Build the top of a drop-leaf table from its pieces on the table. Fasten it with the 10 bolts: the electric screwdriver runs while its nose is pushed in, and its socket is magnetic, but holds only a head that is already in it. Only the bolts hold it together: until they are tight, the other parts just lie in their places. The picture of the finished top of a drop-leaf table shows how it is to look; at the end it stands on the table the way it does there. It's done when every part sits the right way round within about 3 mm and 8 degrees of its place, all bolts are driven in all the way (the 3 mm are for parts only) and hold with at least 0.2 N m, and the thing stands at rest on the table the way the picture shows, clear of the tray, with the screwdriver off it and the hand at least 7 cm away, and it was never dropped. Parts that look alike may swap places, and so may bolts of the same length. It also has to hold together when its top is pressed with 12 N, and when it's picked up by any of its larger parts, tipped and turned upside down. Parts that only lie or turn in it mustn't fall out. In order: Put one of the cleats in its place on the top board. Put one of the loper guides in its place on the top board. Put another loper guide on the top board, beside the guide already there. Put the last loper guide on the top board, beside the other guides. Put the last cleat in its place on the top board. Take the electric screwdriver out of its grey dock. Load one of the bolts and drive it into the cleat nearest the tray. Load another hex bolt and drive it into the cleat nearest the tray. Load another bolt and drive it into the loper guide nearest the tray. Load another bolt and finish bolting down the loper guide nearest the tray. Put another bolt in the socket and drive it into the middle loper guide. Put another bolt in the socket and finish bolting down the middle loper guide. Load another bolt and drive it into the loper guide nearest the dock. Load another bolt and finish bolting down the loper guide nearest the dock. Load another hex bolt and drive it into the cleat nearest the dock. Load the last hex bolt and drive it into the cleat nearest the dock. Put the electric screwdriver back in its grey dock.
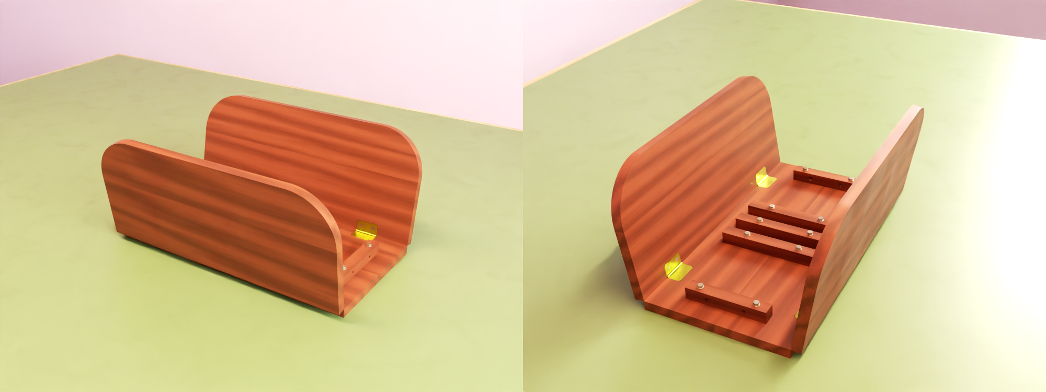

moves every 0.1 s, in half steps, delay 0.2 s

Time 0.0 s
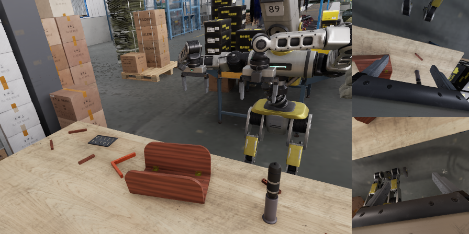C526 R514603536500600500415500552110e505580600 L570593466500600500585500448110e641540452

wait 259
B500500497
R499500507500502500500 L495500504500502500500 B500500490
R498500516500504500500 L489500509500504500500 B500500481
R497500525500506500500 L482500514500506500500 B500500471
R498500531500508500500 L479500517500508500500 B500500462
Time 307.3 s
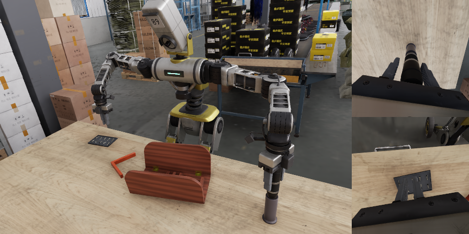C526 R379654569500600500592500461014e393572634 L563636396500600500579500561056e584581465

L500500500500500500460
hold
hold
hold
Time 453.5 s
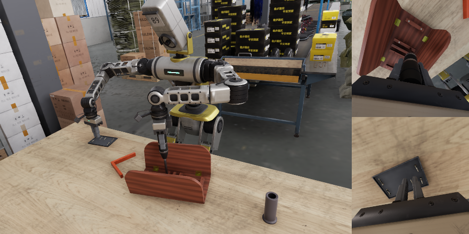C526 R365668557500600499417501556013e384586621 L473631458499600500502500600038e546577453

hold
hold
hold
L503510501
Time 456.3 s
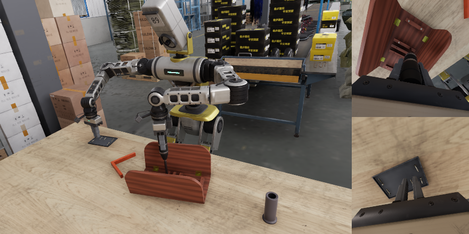C526 R365668557500600499417501556013e384586621 L473632458499600499502501600038e546577453

hold
L501510502
L501510502
hold
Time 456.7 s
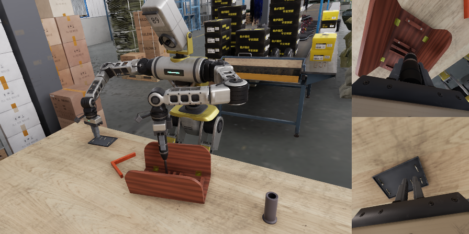C526 R365668557500600499417501556013e384586621 L474632458499600500502500600038e546577453

hold
hold
hold
L501512502
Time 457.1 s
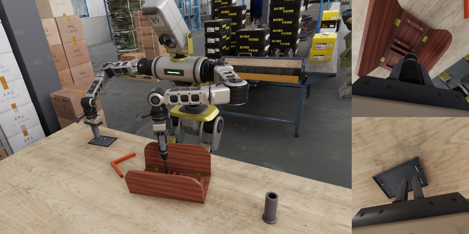C526 R365668557500600499417501556013e384586621 L473632458499600500501500600038e546577453

hold
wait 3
L503510501
hold
hold
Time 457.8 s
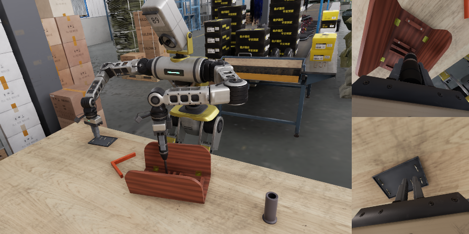C526 R365668557500600499417501556013e384586621 L473632458499600499502501600038e546577453

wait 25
R501502502
R504506505
R505508507
R505508507
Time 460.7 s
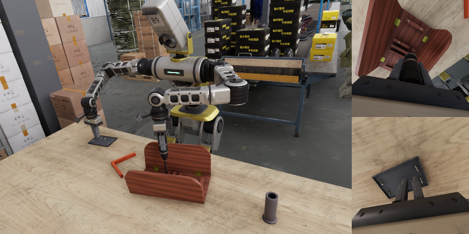C526 R365668557500600499417501556013e384586621 L474632458499600500502500600038e546577453

R505508507
R505510507502502499500
R505510507
R505508507
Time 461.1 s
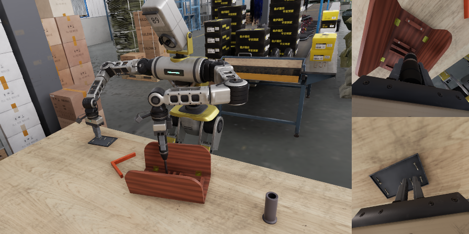C526 R366670559500600499417500556013e384585622 L474632458499600500502501600038e546577453

R504508505
R503510501
R500512500
R500512500
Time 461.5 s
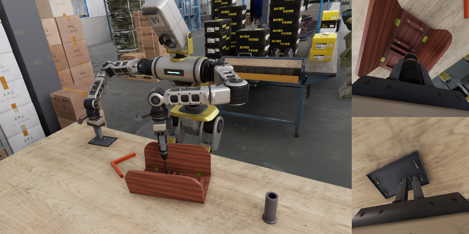C526 R367672560500600500417500556013e384585622 L474632458499600500502501600038e546577453

R501512502
R501512502
R502512499
R500500500
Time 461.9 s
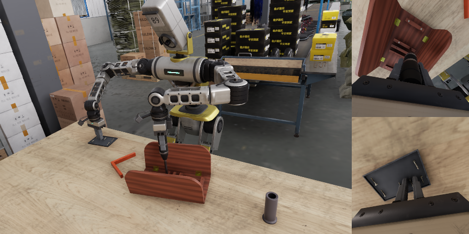C526 R368674560500600500417500556013e384586622 L474632458499600500502500600038e546577453

hold
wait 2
R499500498
hold
R499500498500500500486
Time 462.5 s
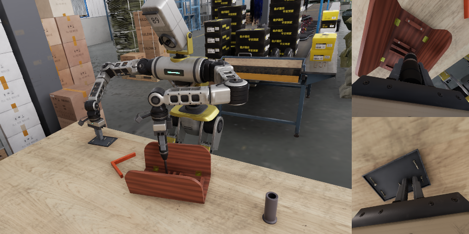C526 R368674560500600500417500556013e384586622 L474632458499600500502501600038e546577453

L501512502
hold
hold
hold
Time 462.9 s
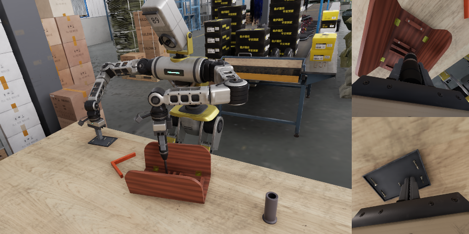C526 R368674560500600500417500556002e384586622 L473632458499600499502501600038e546577453

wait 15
R501490497 L503504501
R501468497500502500500 L503492501
R513456480494510491500 L503476501
R532464452489522479500 L501460502
R549476428485534467500 L490444502500504500500
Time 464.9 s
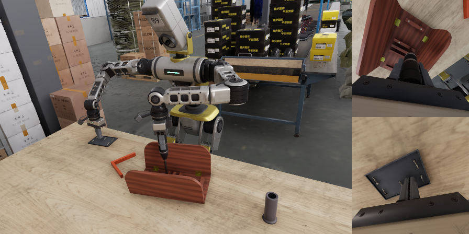C526 R368671560500600500418500557002e385584622 L474631458499600500502500600038e546577453

R557486417484540461500 L471446508500510500500
R560490413487540458500 L455454512500514500500
R558490414490540454500 L442462517500518500500
R558490414492538454500 L437470519500520500500
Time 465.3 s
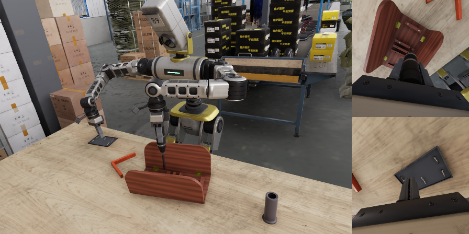C526 R377665546521597488436523573002e384589619 L471622459499600500505500600038e543573453

R560490413494538453500 L437474519500520500500
R560490413497536450500 L438472518498522501500
R558488414499534449500 L439472520498522501500
R558488414501530448500 L437474521500520500500
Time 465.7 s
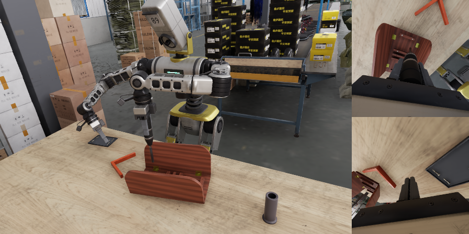C526 R390663527547584472472544585002e383602610 L458615462500600500519500598038e529569455

R556488415502528447500 L437474519501520502500
R556486415506526446500 L437472519501520502500
R555486417508522445500 L437472519500520500500
R555486417510520444500 L439478520498520501500
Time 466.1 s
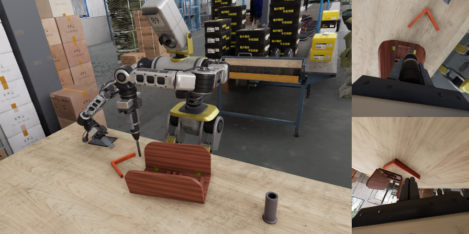C526 R405660505571557458516545588002e387617595 L442609467500600500537500593038e511566462

R555486417510516444500 L445486518498520501500
R555486417512514444500 L460498512500514500500
R554486420512510444500 L478514505500506500500
R545486430510506451500 L494518500
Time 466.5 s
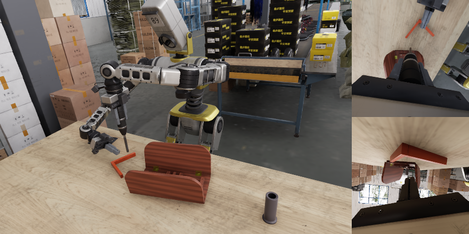C526 R415657489582531451541528587002e392625583 L431605471500600500549500587038e501564468

R533488448508504462500 L500510500
R520494470505502476500
R508498488
hold
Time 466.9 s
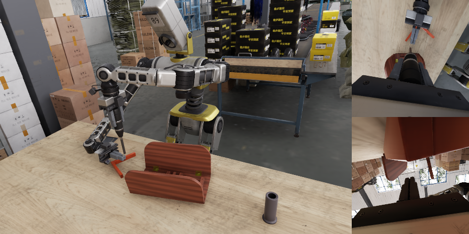C526 R425654474586503449551503586002e402631567 L428608471500600500552500586038e499565470

R501500502500500500500
hold
hold
R500500500
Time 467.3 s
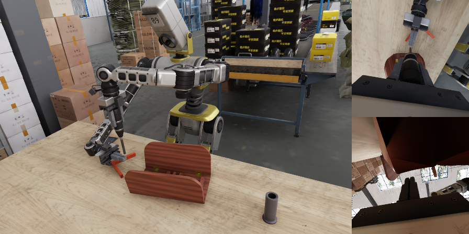C526 R426654473586500448552500586002e403632565 L428608471500600500551500586038e499565470

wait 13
R500500500500500500509
R506496498
R512492493
R512490493
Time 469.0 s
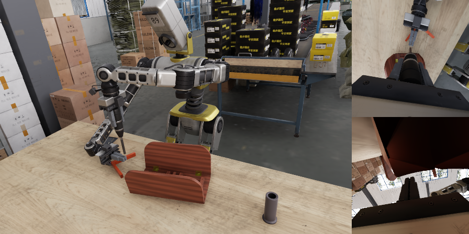C526 R426654472586500448552500586002e403632565 L428608471500600500551500586038e499565470

R509488494
R505488496
R501490497
R500490500
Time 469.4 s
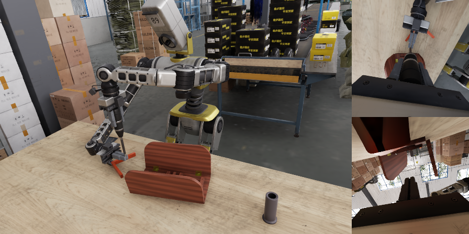C526 R429651471586500448552500586002e403632566 L428608471500600500551500586038e499565470

R500488500
R498482501
R497472499
R497476499
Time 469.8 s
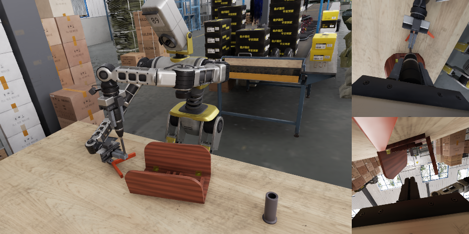C526 R429650471586501448552500586003e402632566 L428608471500600500551500586038e499565470

R499484498
hold
hold
R502498499
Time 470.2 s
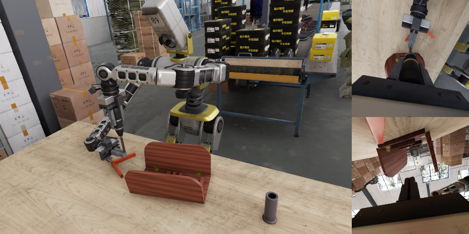C526 R428647471585501448552500585003e401631567 L428607471500600500551500586038e499565470

R502508499499500498509
R500508500
R501504502
hold
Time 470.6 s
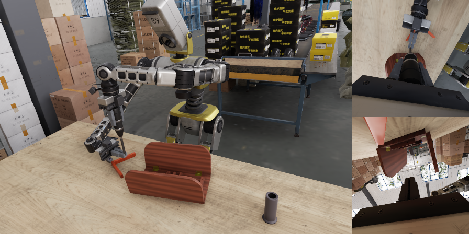C526 R428648471586500448552500586003e402631566 L428607471500600499551501586038e499565470

R500500500500500500509
hold
hold
hold
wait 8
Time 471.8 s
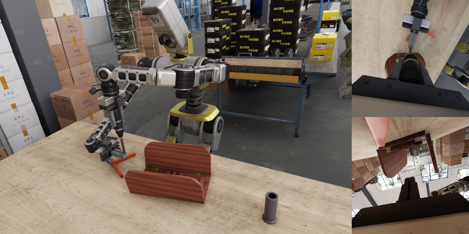C526 R428648471586501448552500586003e402631566 L428608471500600499551501586038e499565470

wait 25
R502498499499500498514
R502498499499500498511
hold
hold
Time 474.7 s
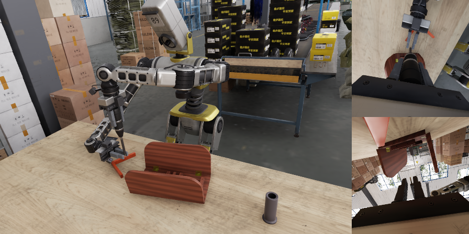C526 R428648471586500448552500586017e402631566 L428608472500600500552500586038e499565470

hold
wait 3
R491502506 L500488500
R474502517 L500470500
R456504531499500507500 L507462495500504500500
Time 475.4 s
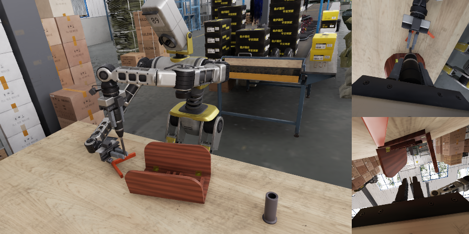C526 R428648471586500448552500586014e402631566 L428608471500600500551500586038e499565470

R446508548496500521500 L527470482500510500500
R446514563492498538500 L551486466500514500500
R448520575486494555500 L568506455501520502500
R449522583483488565500e454456579 L576520452500524500500
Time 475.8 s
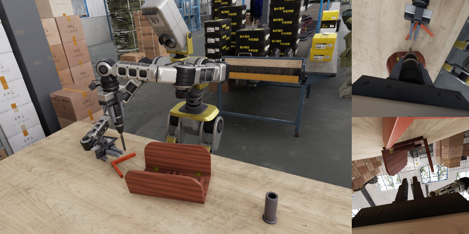C526 R420649477585505448552505586014e398629571 L430602470500600500554500584038e501562469

R449526587485482569500 L577526451500524500500
R447526588487478568500 L577526450502522499500
R447526588488474567500 L576526448502522499500
R447526588490470567500 L576524448499524498500
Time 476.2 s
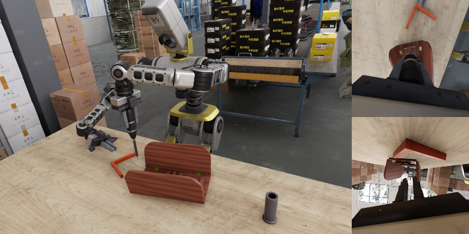C526 R408654495579539452535536587014e389621588 L446606459499600500568501574038e517565459

R448524590494466565500 L577524450499524498500
R446522591497462562500 L576526452500522500500
R444524592501458560500 L573526451500522500500
R442522592504456559500 L563528457500520500500
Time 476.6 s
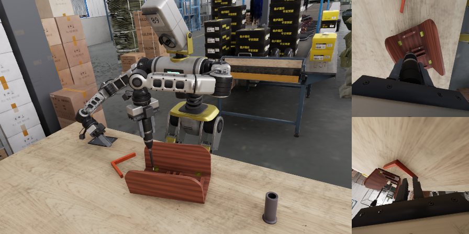C526 R397660514560572464493550586014e384609603 L463612448500600500580500560038e534570454

R442520592507454555500 L541532473500512500500
R444518592510452552500 L519528488500506500500
R445514587515452548500 L505514496
R452512578517456543500 L500502500
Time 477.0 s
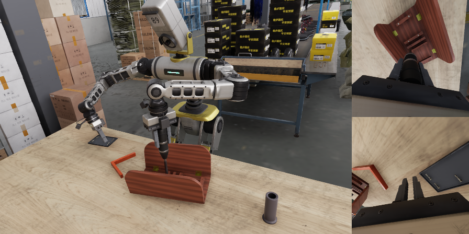C526 R384664535531593481445534576014e383597614 L476619439499600500587500549038e546574453

R464508560515466533500
R477506539510478520500
R488502518506490509500
R495500504
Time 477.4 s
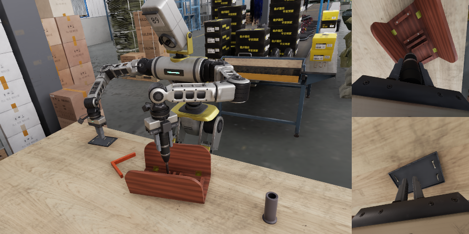C526 R374667551504600497417505556014e384588620 L477621439500600500588500548038e547575453

hold
hold
hold
hold
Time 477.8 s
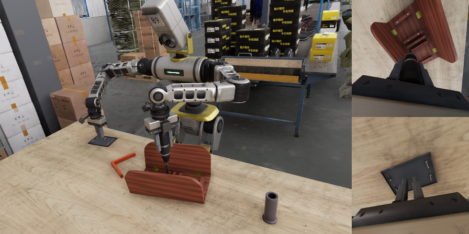C526 R372667554500600500415500552014e384587620 L477621439500600500588500548038e547575453

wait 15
L498504505
L494514513
L496518512
L499514507
hold
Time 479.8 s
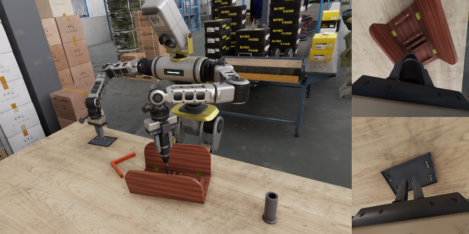C526 R372667554500600500415500552014e384587620 L476624440500600500588500548038e547576453

L500500500
hold
hold
hold
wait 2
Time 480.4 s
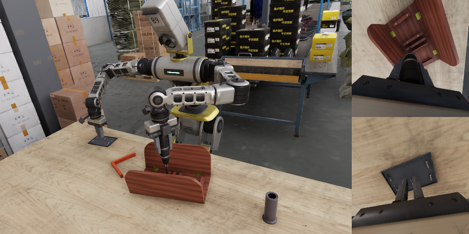C526 R372667554500600500415500552014e384587620 L476625441500600500588500548038e547577453

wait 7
L500500500
L501504502
L501506502
L501504502
L500504500
L500506500
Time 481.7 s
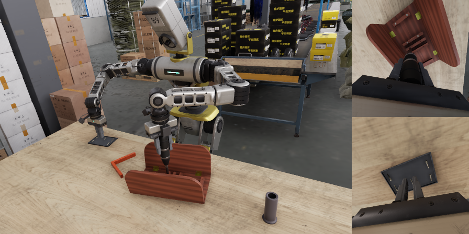C526 R372667554500600500415500552014e384587620 L476627441500600500588500548038e547578453

L498508501
L498508501
L500506500
hold
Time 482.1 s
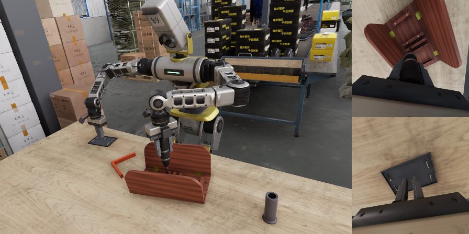C526 R372667554500600500415500552014e384587620 L476629441500600500588500548038e547579453

hold
hold
hold
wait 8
L501500502
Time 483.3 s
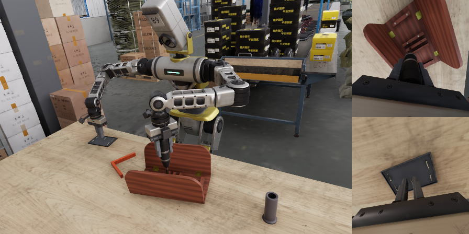C526 R372667554500600500415500552014e384587620 L476629441499600500588500548038e547579453

L501504502
L501508502
hold
L503508501
L503508501
